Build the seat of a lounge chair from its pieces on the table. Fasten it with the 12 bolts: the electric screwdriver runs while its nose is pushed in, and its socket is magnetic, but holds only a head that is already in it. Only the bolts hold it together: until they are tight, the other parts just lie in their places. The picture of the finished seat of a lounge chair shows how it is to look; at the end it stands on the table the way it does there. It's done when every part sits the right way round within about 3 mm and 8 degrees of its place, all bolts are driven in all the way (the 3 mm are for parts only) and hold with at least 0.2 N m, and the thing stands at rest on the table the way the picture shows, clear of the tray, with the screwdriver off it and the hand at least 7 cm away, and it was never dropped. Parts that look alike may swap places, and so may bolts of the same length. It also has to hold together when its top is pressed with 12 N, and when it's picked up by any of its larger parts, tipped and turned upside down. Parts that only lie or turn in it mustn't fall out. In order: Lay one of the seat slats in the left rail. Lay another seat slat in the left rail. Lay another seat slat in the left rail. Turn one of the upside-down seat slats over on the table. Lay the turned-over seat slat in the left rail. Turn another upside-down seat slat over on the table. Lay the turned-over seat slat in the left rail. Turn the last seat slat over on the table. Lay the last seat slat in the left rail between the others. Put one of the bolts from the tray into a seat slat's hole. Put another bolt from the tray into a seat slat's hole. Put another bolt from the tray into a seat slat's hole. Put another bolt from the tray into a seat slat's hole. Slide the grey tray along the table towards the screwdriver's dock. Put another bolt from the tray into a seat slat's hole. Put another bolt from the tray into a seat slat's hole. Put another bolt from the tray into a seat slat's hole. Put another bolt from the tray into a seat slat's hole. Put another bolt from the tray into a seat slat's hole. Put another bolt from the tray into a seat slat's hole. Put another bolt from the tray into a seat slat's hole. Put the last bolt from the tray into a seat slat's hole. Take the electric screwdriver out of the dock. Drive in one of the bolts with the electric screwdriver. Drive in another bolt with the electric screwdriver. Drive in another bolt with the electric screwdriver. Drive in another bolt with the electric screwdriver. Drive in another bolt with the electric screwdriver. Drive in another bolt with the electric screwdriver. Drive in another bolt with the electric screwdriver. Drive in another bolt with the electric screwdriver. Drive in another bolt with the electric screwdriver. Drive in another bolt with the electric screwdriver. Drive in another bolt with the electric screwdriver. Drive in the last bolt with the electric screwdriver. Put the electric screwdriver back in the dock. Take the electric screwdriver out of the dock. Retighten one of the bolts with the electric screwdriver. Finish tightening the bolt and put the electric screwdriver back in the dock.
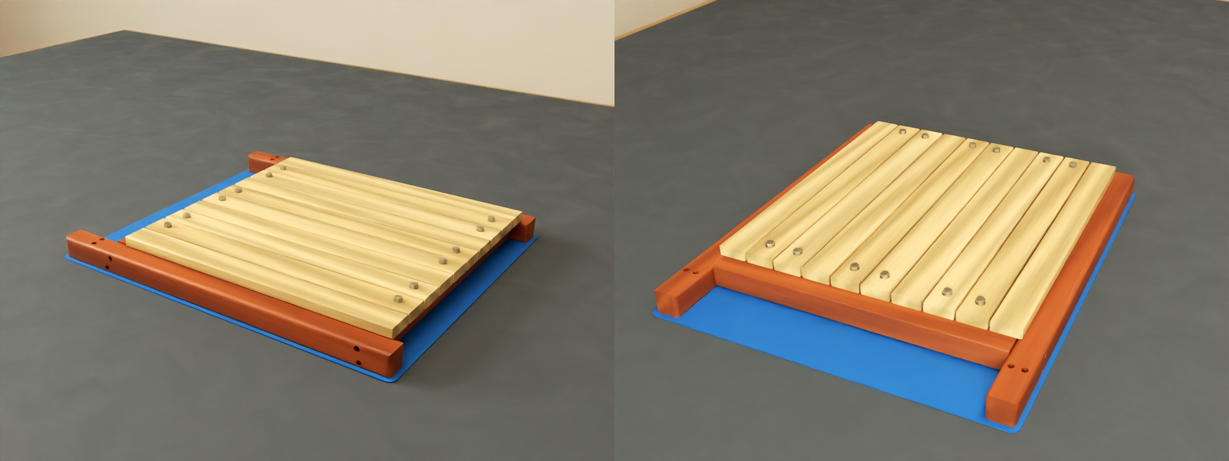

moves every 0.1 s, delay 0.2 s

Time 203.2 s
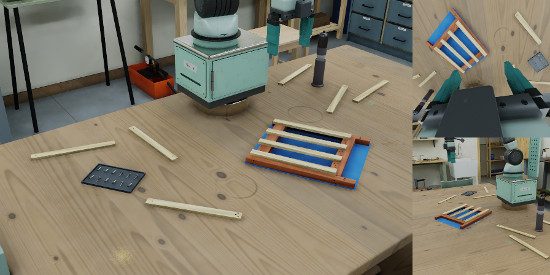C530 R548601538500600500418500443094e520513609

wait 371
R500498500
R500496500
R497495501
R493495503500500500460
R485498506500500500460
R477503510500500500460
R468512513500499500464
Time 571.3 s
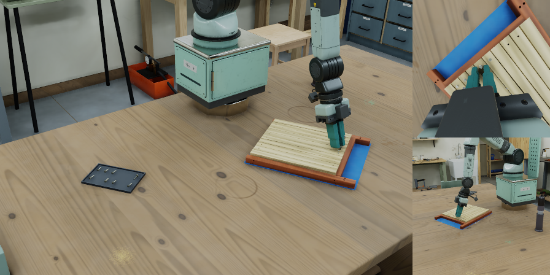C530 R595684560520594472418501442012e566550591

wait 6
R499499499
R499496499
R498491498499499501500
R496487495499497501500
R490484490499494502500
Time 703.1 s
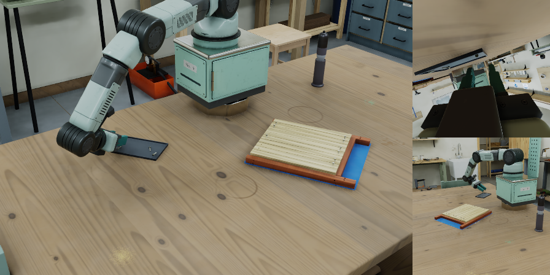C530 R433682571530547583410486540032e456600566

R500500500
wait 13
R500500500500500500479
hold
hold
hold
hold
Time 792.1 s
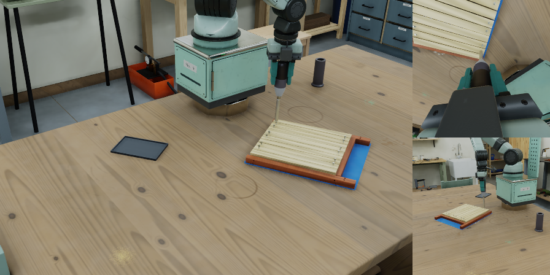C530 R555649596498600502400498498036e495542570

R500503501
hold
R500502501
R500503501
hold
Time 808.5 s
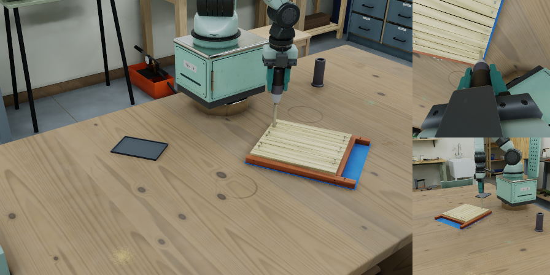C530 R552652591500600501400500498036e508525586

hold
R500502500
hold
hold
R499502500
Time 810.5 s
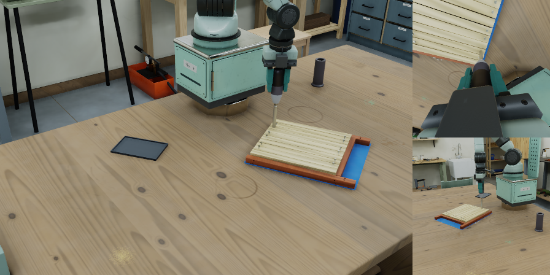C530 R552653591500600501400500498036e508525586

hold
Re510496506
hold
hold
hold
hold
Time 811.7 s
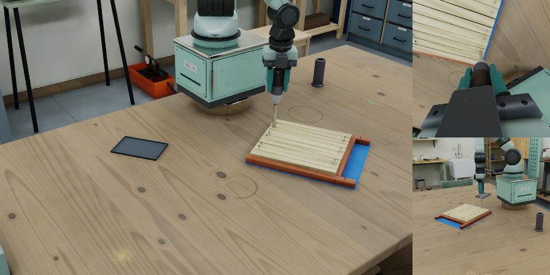C530 R552653591500600501400500498036e510524587

hold
hold
hold
hold
hold
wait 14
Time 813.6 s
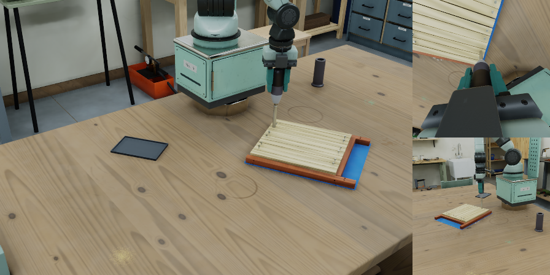C530 R552653591500600501400500498036e510524587

hold
hold
hold
hold
hold
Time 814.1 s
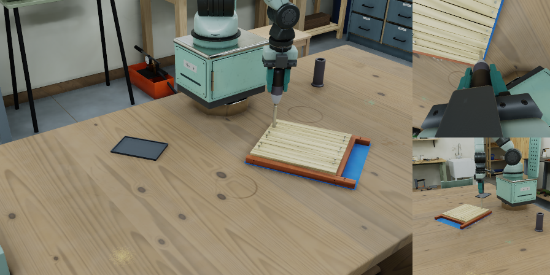C530 R552653591500600501400500498036e510524587

hold
hold
hold
hold
hold
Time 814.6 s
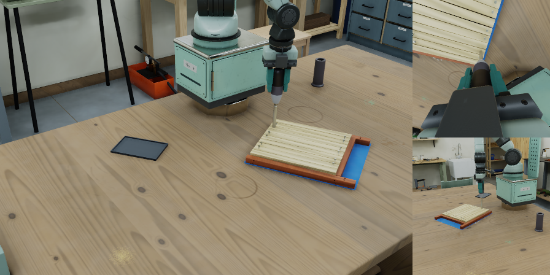C530 R552653591500600501400500498036e510524587

hold
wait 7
R499500500
R499497499
R497494496
R495491491
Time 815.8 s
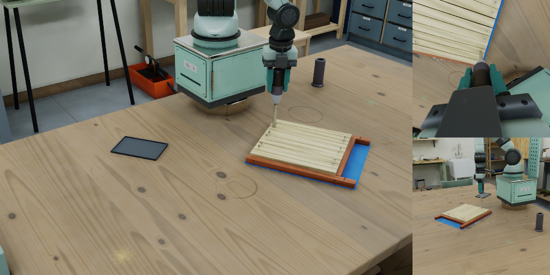C530 R552653591500600501400500498036e510524588

R492489484
R492489481
R492494480
R493498483
R496501489
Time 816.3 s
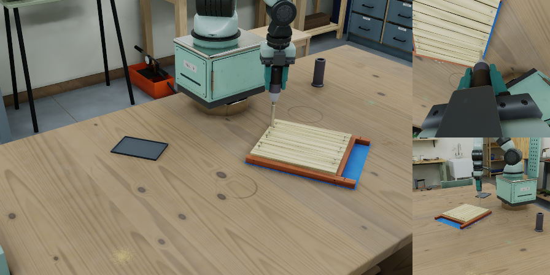C530 R548648585500600501400500498036e501523589

R498502495
R499501498
hold
hold
hold
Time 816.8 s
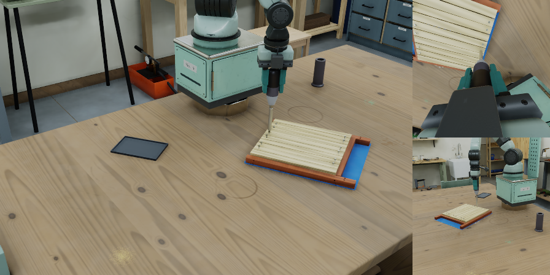C530 R547649581500600501400500498036e500524587

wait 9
R500501500
R500504499
R500505499
R500503500
R500502500
R500503500
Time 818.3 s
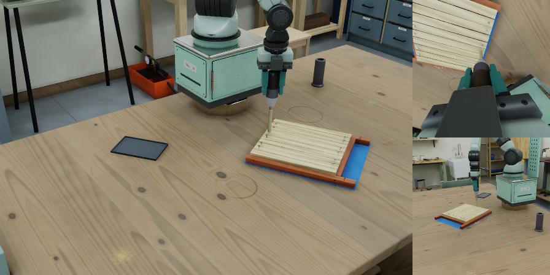C530 R547651581500600501400500498036e500525586

hold
R499503500
hold
hold
R500501500
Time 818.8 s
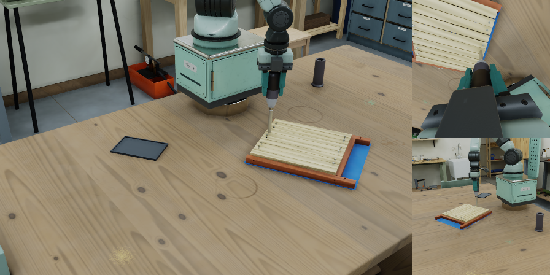C530 R547651581500600501400500498036e501525586

hold
hold
hold
hold
hold
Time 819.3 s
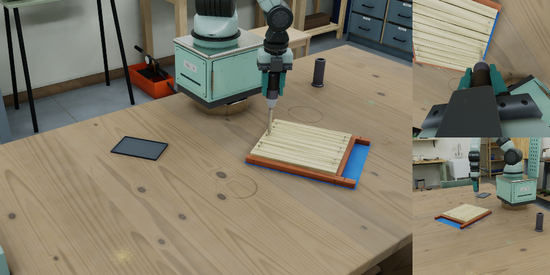C530 R547651581500600501400500498036e501525586

hold
hold
hold
hold
hold
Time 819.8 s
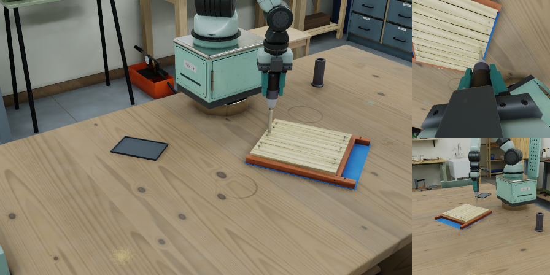C530 R547651581500600501400500498036e501525586

Re498503496
R500502500
hold
R500502500
hold
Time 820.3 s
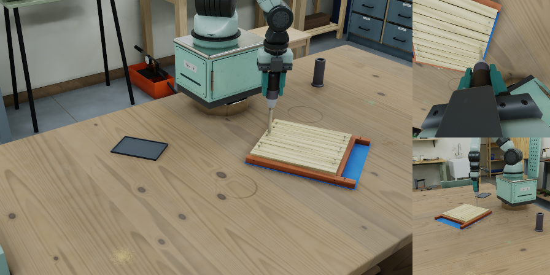C530 R547651581500600501400500498036e500526585

R500502500
hold
R499502500
hold
hold
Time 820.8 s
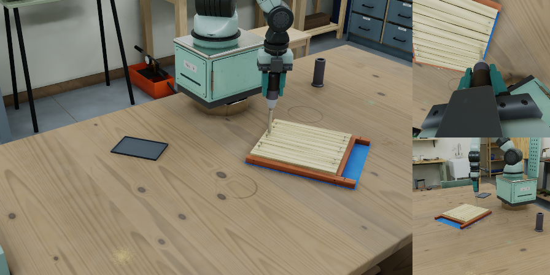C530 R547651581500600501400500498036e500526585

R500502500
hold
R500502500
hold
hold
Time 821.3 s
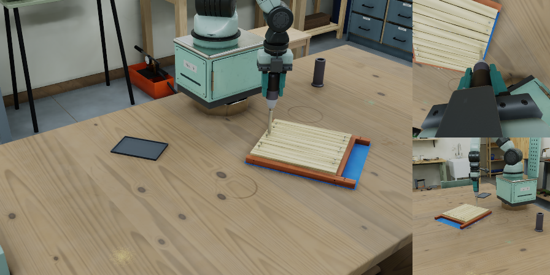C530 R547652581500600501400500498036e500526585

R499502500
hold
R500502500
R500502500
hold
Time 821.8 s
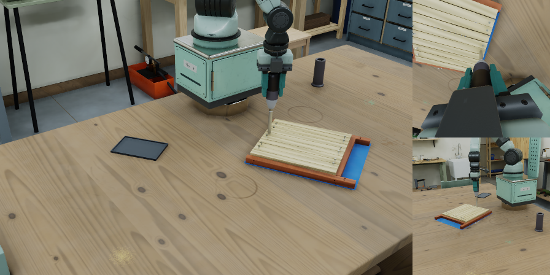C530 R547652581500600501400500498036e500526585

hold
R500502500
R500503500
hold
hold
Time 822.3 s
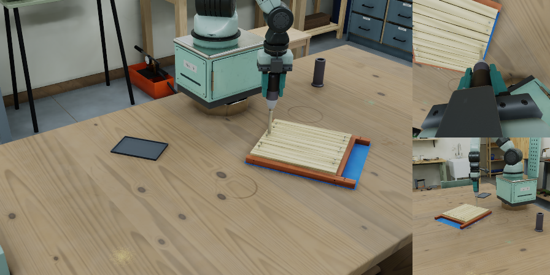C530 R547652581500600501400500498036e501526584

R499501500
hold
R500502500
hold
R500502500
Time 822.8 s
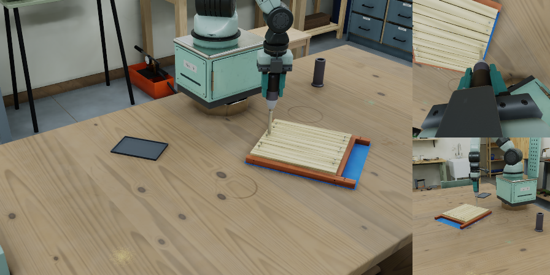C530 R547652581500600501400500498036e500526584

hold
hold
R499502500
hold
R500502500
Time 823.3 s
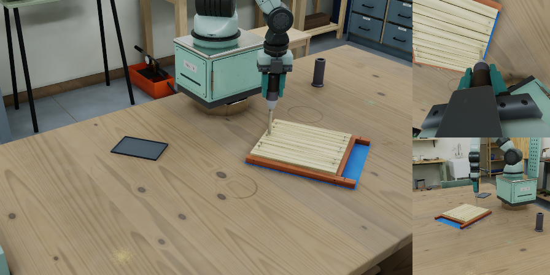C530 R547652581500600501400500498036e500527584

R500502500
hold
hold
hold
R500502500
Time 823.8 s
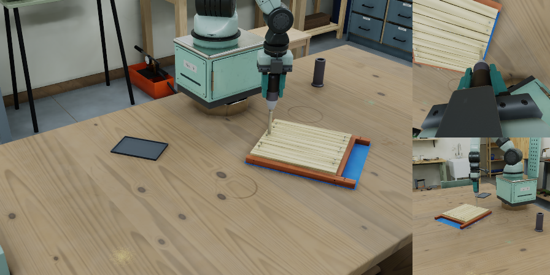C530 R547652581500600501400500498036e501527584

hold
R500502500
hold
hold
R500502500
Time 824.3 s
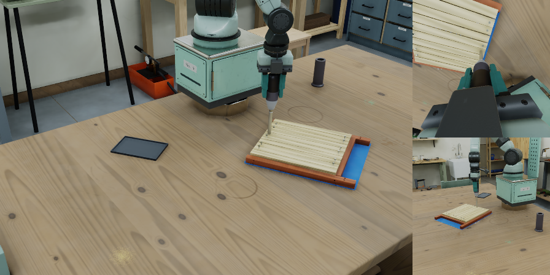C530 R547653581500600501400500498036e501527584

hold
hold
hold
hold
hold
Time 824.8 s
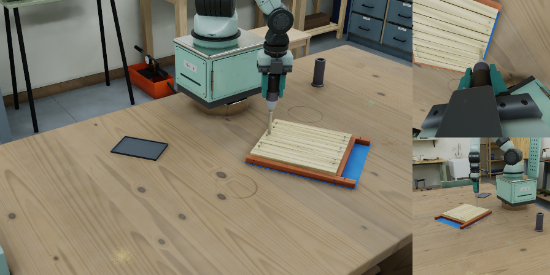C530 R547653581500600501400500498036e501527584

hold
hold
hold
hold
hold
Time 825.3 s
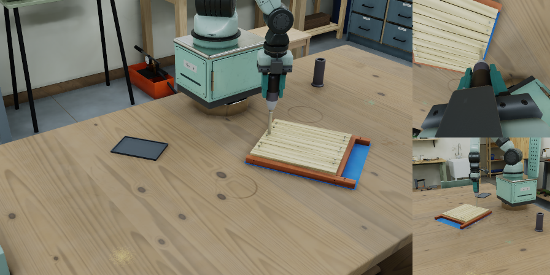C530 R547653581500600501400500498036e501527584

hold
hold
hold
hold
hold
hold
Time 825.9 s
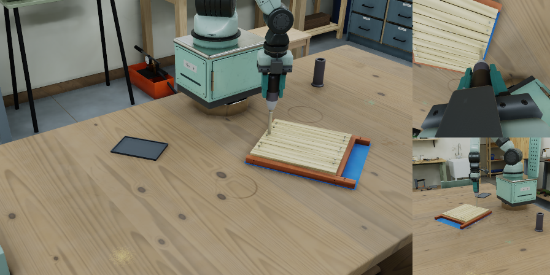C530 R547653581500600501400500498036e501527584

hold
hold
hold
hold
hold
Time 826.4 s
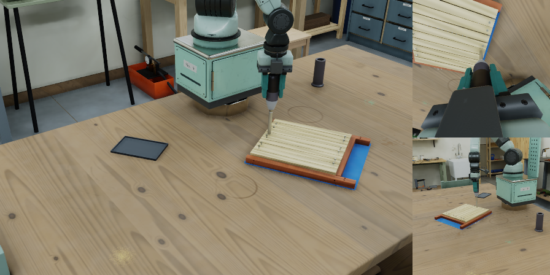C530 R547653581500600501400500498036e501527584

hold
R499500500
R499498500
R499495498
R498493496
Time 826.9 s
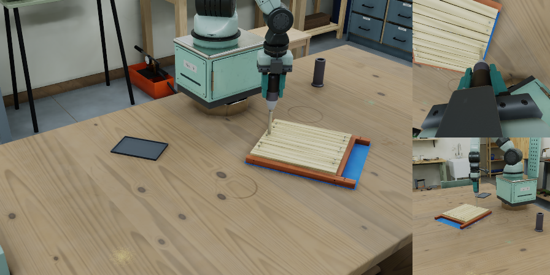C530 R547652581500600501400500498036e500526584

R496490492
R495490490
R496494490
R497497492
R498499495
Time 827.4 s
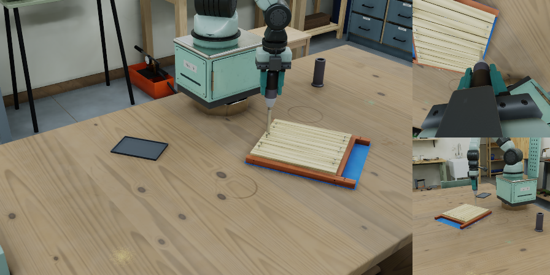C530 R545649577500600501400500498036e496525586

R499500497
hold
R500500500
hold
hold
hold
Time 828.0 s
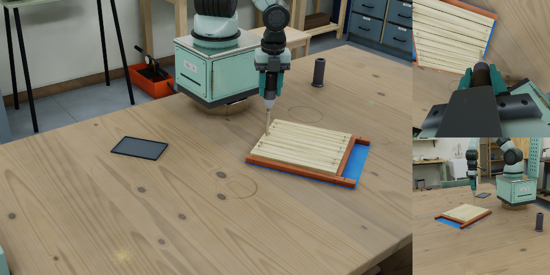C530 R544649576500600501400500498036e495526586

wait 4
R500500500
R500502500
R500504500
R500503500
R500503500
hold
R500502500
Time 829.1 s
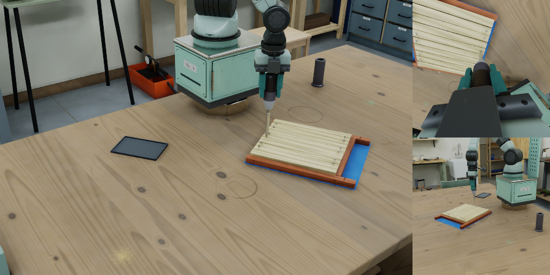C530 R544650575500600500400500498036e496526585

R500502500
R500503500
hold
R500501500
hold
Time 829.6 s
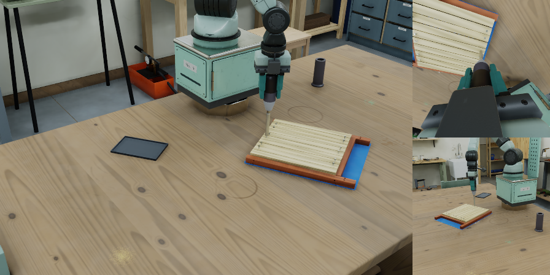C530 R544651575500600501400500498036e496527584

hold
hold
R500502500
hold
hold
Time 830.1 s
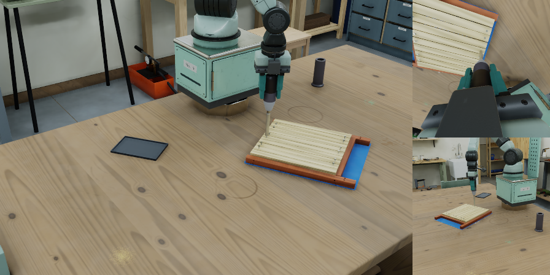C530 R544651575500600501400500498036e496527584

hold
hold
hold
hold
Re498502498
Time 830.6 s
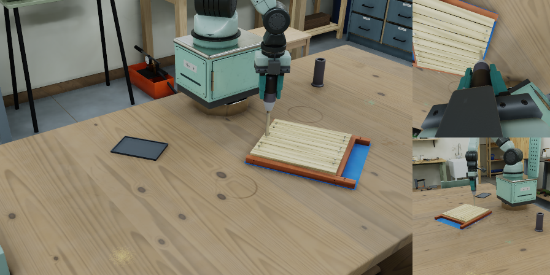C530 R544651575500600501400500498036e496527584

hold
hold
R500502500
hold
R500502500
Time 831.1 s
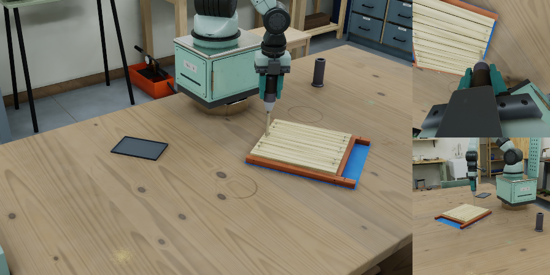C530 R544651575500600501400500498036e495528584

hold
R500502500
hold
hold
R500502500
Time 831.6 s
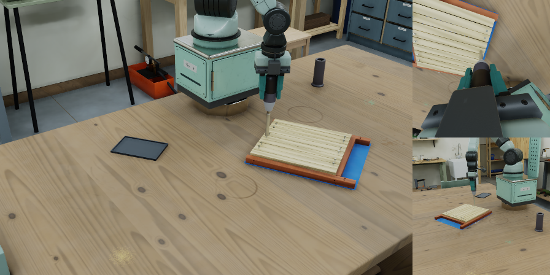C530 R544651575500600501400500498036e495528583

hold
hold
R500502500
hold
hold
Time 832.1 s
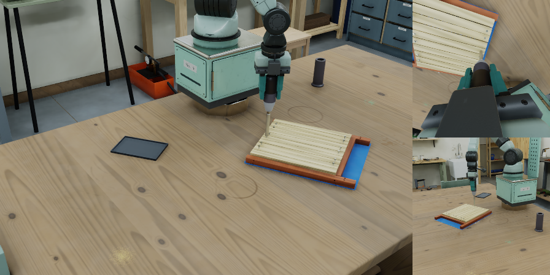C530 R544651575500600501400500498036e495528583

hold
R500502500
hold
hold
R500502500
